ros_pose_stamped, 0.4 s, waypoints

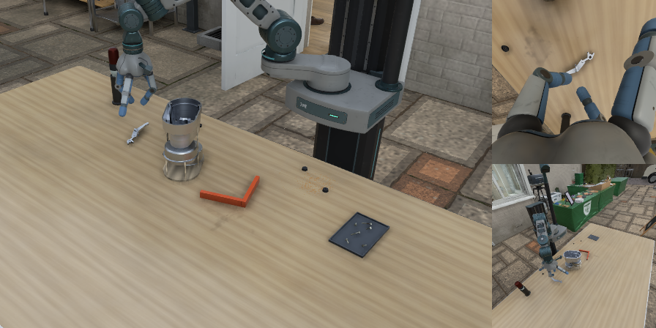R 501 -427 132, 0 0 -100, 44 -90 0, 20, tips 0 -18 157, 124 0 139, 0 20 157, -124 0 139. Base. Camera 1530 742 888, -68 -49 -54, -60 80 3
pose: {position: {x: 0.5005, y: -0.4265, z: 0.1323}, orientation: {x: 0.974, y: 0.228, z: 0.001, w: 0.001}}
gripper: {position: 0.0196}
thumb: {thumb_x: 0.0000, thumb_y: -0.0184, thumb_z: 0.1568}
index: {index_x: 0.1236, index_y: 0.0000, index_z: 0.1385}
middle: {middle_x: 0.0000, middle_y: 0.0202, middle_z: 0.1566}
ring: {ring_x: -0.1236, ring_y: 0.0000, ring_z: 0.1385}
base: {forward: 0.0000, left: 0.0000, turn_left: 0.000}

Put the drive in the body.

pose: {position: {x: 0.5013, y: -0.4250, z: 0.1138}, orientation: {x: 0.972, y: 0.227, z: 0.014, w: 0.057}}
gripper: {position: 0.0000}
thumb: {thumb_x: 0.0000, thumb_y: -0.0078, thumb_z: 0.1514}
index: {index_x: 0.1129, index_y: 0.0000, index_z: 0.1474}
middle: {middle_x: 0.0000, middle_y: 0.0051, middle_z: 0.1493}
ring: {ring_x: -0.1129, ring_y: 0.0000, ring_z: 0.1474}
